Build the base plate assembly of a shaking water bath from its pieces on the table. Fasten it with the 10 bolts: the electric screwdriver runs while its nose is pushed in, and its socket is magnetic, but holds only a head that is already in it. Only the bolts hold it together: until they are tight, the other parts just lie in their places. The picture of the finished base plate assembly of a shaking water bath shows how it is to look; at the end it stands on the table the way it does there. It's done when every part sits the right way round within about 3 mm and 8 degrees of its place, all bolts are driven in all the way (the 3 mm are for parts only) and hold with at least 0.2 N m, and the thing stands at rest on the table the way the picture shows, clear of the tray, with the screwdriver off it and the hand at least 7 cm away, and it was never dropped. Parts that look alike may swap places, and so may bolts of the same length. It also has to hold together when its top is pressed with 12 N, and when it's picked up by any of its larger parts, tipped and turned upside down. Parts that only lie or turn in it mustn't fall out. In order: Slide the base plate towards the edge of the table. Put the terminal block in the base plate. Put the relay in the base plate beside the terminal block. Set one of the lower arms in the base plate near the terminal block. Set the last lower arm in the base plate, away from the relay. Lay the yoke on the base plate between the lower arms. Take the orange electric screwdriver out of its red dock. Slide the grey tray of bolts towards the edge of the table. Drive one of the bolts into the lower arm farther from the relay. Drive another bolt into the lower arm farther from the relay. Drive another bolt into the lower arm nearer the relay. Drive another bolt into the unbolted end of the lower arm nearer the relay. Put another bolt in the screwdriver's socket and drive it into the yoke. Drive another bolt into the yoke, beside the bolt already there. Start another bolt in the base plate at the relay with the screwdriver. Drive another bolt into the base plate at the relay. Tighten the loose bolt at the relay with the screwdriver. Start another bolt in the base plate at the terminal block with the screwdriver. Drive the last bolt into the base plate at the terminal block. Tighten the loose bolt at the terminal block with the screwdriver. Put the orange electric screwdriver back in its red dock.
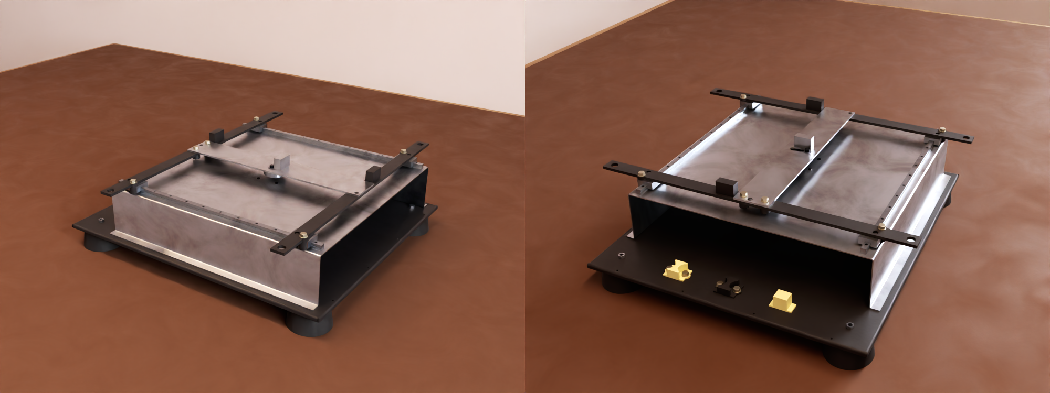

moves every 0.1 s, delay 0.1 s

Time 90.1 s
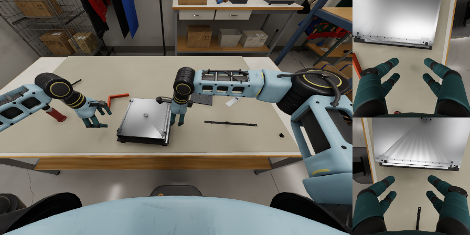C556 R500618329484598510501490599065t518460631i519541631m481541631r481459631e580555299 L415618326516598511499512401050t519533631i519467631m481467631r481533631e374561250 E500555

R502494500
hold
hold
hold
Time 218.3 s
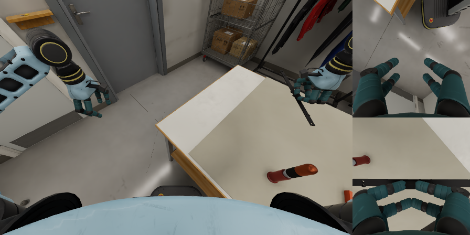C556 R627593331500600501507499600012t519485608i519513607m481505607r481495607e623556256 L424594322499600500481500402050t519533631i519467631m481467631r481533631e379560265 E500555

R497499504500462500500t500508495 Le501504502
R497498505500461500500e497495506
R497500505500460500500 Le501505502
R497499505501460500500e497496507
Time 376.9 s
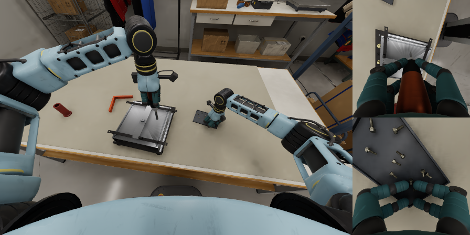C556 R556658342502600496589500545006t519489608i519511608m481511608r481488609e597585281 L478589325498600497499497400013t518515630i519486630m481495630r481504629e411548296 E500555

Li512541466
Rt500498502i500502502 Li512541466
Rm500503503 Li512541466
Li512541466
Li512541466
Ri500502503m500504504 Li512541466
Rt500497503i500503503 Li512541466
Li512541466
Rm500505504 Li512541466
Ri500503503m500505505 Li512541466
Rt500497503 Li512541466
R501506499 Li511541466
R501508500t500497503i500503503m500506505 Li511541466
R501509500 Li511541466
Rt500500502i500500502m500502504r500502500 Li511541466
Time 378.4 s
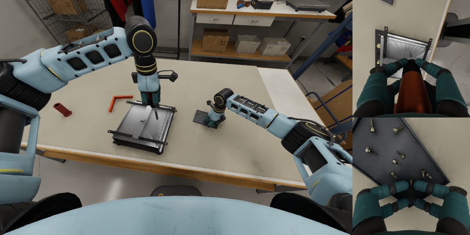C556 R556657342502600497589500545007t518488609i519511609m481511608r481488609e597585282 L478589325498600497499497400013t518515630i519486630m481495630r481504629e411548296 E500555

Rt500504501i500496501m500497502r500505500 Li511541466
Rm500496501 Li511541466
R501508499t501504501i500496501m500495500r500505500 Li511541466
Rt501503502i500497502m500496501r500504501 Li511541466
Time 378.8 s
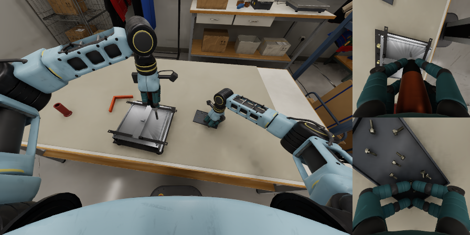C555 R556658342502600497589500545000t518493607i519508607m481508609r481492609e597585282 L478589325498600496499496400013t518515630i519486630m481495630r481504629e411548296 E500555

R501506498t501500500i500498499m500497498r500503498 Li511541466
Li511541466
Rt500501500i500497499m500496498r500504498 Li511541466
R501504498i500498501 Li511541466
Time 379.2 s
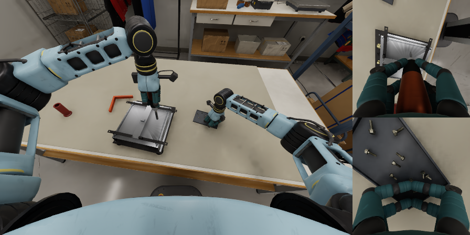C556 R556658342502600497589500545000t519494606i519505606m481506607r481494607e597586281 L478589325498600496499496400013t518515630i519486630m481495630r481504629e411548296 E500555

Li511541466
Li511541466
R501504498i500498500 Li511541466
R501503497 Li511541466
Li511541466
R501503498 Li511541466
Li511541466
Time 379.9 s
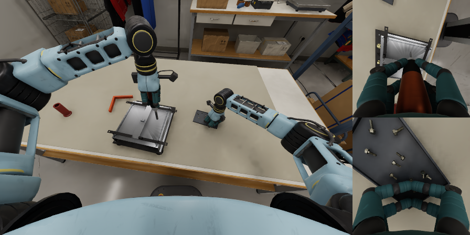C556 R556658342502600497589500545000t519495607i519505607m481506608r481494608e597585281 L478589325498600496499496400013t518515630i519486630m481495630r481504629e411548296 E500555

Li511541466
R501502498 Li511541466
Li511541466
R501501498 Li511541466
Li511541466
R501500498 Li511541466
R501499498 Li511541466
Li511541467
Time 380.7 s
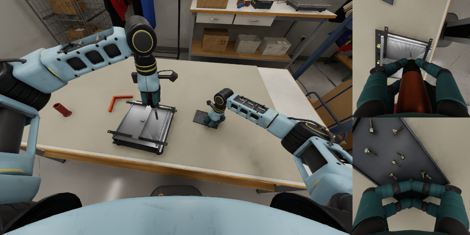C556 R556658341502600496589500545000t519495607i519505607m481506609r481494609e597585281 L478589325498600496499496400013t518515630i519486630m481495630r481504629e411548296 E500555

Li511541467
Ri500497498m500495497r500505497 Li511541466
Rt500502499i500496498 Li511541466
Ri500496497m500494496r500506496 Li511541466
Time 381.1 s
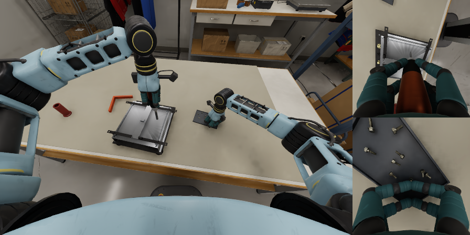C556 R556657341502600496589500545000t519495608i519505608m481506609r481494609e597585281 L478589325498600496499496400013t518515630i519486630m481495630r481504629e411548295 E500555

Rt500503498i500495496m500493495 Li511541467
Ri500494496r500507495 Li511541467
Rt500504497m500492494r500508494 Li511541467
Ri500493495 Li511541466
Rt500505497m500491493r500509493 Li511541466
Ri500492494 Li511541467
R500499499t500505496m500490492r500510492 Li511541467
R500496499t500506496i500491493 Li511541467
R500492499i500490492m500489491r500511491 Li511541467
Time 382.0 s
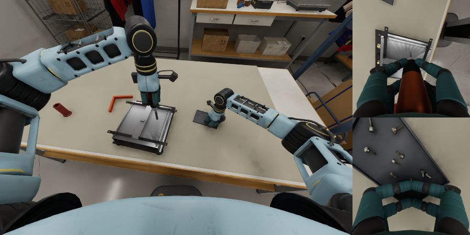C556 R556657341502600496589500545000t519495608i519505608m481505609r481495609e597585281 L478589325498600496499496400013t518515630i519486630m481495630r481504629e411548295 E500555

R499488499t500506495 Li511541467
R499486498 Li511541467
R499485498t500506496m500490492r500510492 Li511541467
R499487498 Li511541467
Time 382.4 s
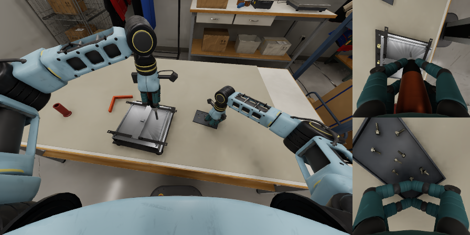C556 R556653341502600496589500545000t519495608i519505608m481505609r481495609e598584281 L478589325498600496499496400013t518515630i519486630m481495630r481504629e411548295 E500555

R499490498t500505496i500491492 Li511541467
R499493499 Li511541467
Li511541467
Li511541467
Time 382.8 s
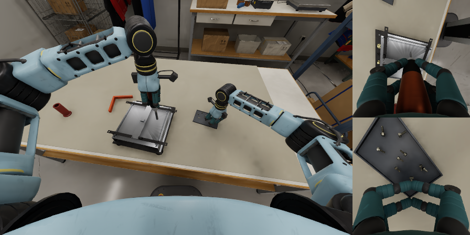C556 R556650341502600496589500545000t519495608i519505608m481505609r481495609e599583281 L478589325498600496499496400013t518515630i519486630m481495630r481504629e411548295 E500555

Li511541467
Li511541467
Li511541467
Li511541467
Li511541467
Li511541467
Li511541467
Li511541467
Li511541467
Li511541467
Li511541467
Li511541467
Li511541467
Li511541467
Li511541467
Li511541467
Li511541467
Li511541467
Lt498472484i511541467
Li511541467
Li511541467
Li511541467
Li511541467
Li511541467
Li511541467
Li511541467
Li511541467
Li511541467
Li511541467
R500495499 Li511541467
R500490499500499500500 Li511541467
R498484496500494500500 Li511541467
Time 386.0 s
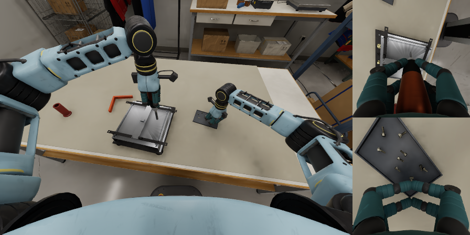C556 R556650341502600496589500545000t519495608i519505608m481505609r481495609e599583281 L478589325498600496499496400012t518515630i519486630m481495630r481504629e411548295 E500555

R496481491501487500500 Li511541467
R492481483501477501500 Li511541467
R489483475501467501500e512490494 Li511541467
R486487468501458501500 Li511541467
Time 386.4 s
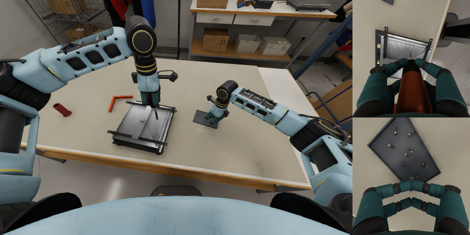C556 R554644337502600498580500560000t519495608i519505608m481505609r481495609e602580279 L478589325498600496499496400012t518515630i519486630m481495630r481504629e411548295 E500555

R485491464501452501500 Li511541467
R484494463500452502500 Li511541467
R484495465500455503500m500490493 Li511541467
R485495470500462505500 Li511541467
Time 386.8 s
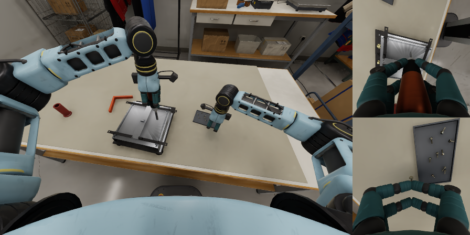C556 R550641327502600500542499591000t519495608i519505608m481505609r481495609e606579276 L478589325498600496499496400012t518515630i519486630m481495630r481504629e411548296 E500555

R486496476501470508500 Li511541467
R488497484500480512500 L501499498500500499500i511541467
R490498491500490515500 L503499497500500498500i511541467
R491499496500496517500 L508499496500500496500i511541467
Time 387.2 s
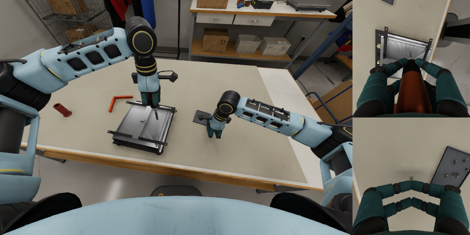C556 R545640319493600501504499600000t519495608i519505608m481505609r481495609e609578272 L478589325498600496499496400012t518515630i519486630m481495630r481504629e411548296 E500555

R491500498500499518500 L513500496500500494500i511541467
R491500498500500518500 L518501495500500492500i511541467
R491500499500500518500t500505497 L521501494500500491500i511541467
R491499499500500518500i499491493 L523501494500500489500i511541467
